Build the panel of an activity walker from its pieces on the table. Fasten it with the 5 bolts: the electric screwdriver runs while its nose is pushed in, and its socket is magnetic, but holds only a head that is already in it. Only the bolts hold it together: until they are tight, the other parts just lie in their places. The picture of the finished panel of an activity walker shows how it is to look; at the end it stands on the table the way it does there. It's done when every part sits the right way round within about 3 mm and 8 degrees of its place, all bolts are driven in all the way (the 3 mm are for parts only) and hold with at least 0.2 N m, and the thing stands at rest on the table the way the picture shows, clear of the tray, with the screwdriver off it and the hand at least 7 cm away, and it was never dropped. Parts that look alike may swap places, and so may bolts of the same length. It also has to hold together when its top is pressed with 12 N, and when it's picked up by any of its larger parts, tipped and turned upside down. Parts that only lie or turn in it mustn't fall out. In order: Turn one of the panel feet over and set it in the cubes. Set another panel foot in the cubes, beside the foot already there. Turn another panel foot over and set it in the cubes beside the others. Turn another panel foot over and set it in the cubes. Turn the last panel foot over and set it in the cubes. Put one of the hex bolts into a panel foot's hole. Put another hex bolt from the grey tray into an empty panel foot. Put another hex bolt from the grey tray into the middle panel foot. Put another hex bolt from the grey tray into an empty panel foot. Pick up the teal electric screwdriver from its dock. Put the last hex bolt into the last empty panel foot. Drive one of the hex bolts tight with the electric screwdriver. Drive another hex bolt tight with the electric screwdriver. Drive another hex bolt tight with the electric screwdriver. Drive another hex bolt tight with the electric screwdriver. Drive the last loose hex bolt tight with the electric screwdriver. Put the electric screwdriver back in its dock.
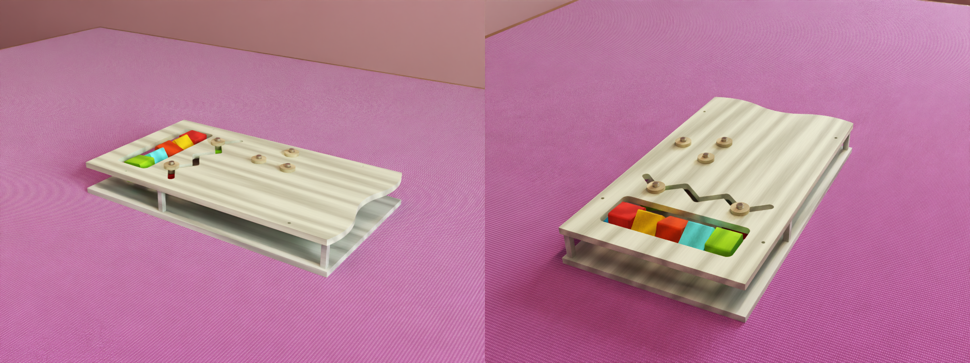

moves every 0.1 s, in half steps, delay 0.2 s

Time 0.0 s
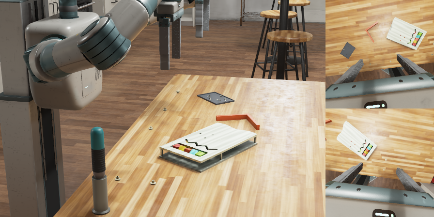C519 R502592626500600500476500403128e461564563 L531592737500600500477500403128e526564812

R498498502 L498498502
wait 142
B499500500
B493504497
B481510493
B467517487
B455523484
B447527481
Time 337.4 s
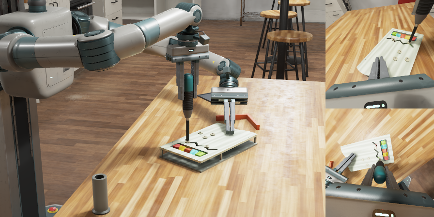C519 R515632669500600500410500457035e452579615 L553668684495561421400500507004e510622809

hold
hold
R498508500
hold
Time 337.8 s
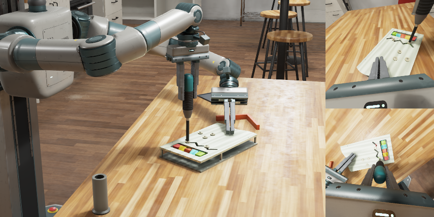C519 R515632669500600500410500457035e453583615 L553668684495561421400500507004e510621809

R498510498
hold
hold
hold
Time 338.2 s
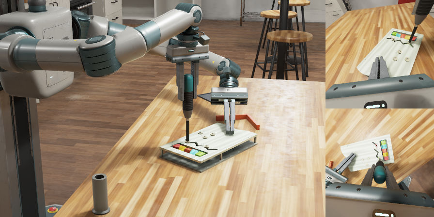C519 R515632669500600500410500457035e453583615 L553668684495561421400500507004e510621809

hold
R500510500
hold
hold
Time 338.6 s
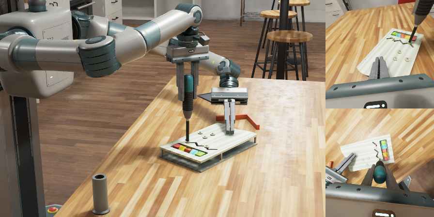C519 R515632669500600500410500457035e453583615 L553668684495561421400500507004e510621809

hold
hold
hold
hold
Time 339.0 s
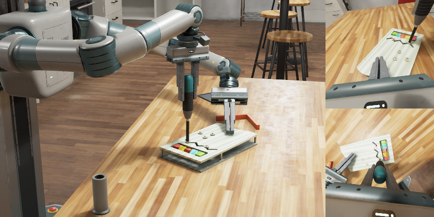C519 R515633669500600500410500457035e453584615 L553668684495561421400500507004e510621809

hold
R498510500
hold
hold
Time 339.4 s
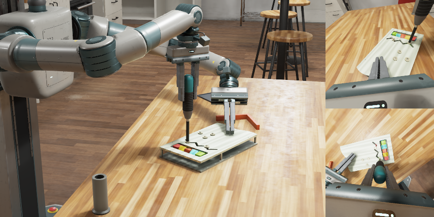C519 R515633669500600500410500457035e453584615 L553668684495561421400500507004e510621809

hold
hold
hold
hold
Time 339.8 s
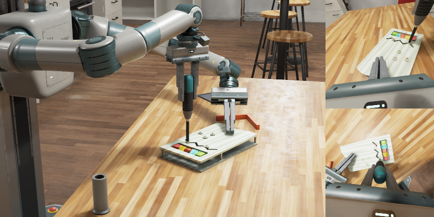C519 R515633669500600500410500457035e453584615 L553668684495561421400500507004e510621809

hold
hold
hold
hold
Re505526503
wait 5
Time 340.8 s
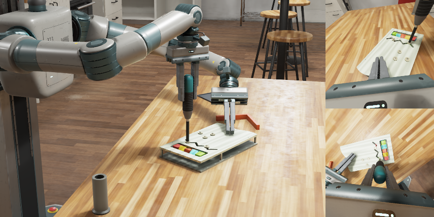C519 R515633669500600500410500457035e453586615 L553668684495561421400500507004e510621809

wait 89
R498490500e500484502
R498464498e495450503
R507454493e493430505
R520460484
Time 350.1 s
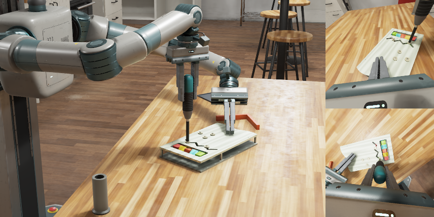C519 R515633669500600500410500457035e453586615 L553668684495561421400500507004e510621809

R538474473e505464515
R555490460
R564496456
R562498457
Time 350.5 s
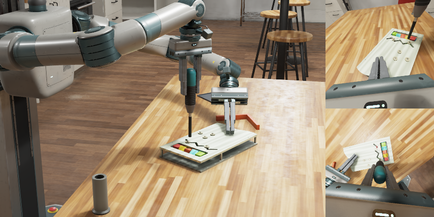C519 R518627667500600500410500457035e452576616 L553668684495561421400500507004e510621809

R548502467
R531510478
R515514487
R506512493
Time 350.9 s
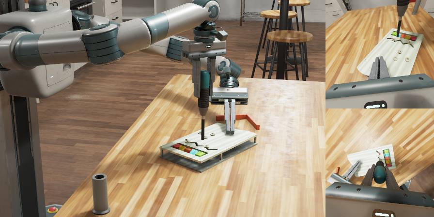C519 R528627660499600501410500457035e455576620 L553668683495561421400500507004e510621809

R500508498
hold
hold
hold
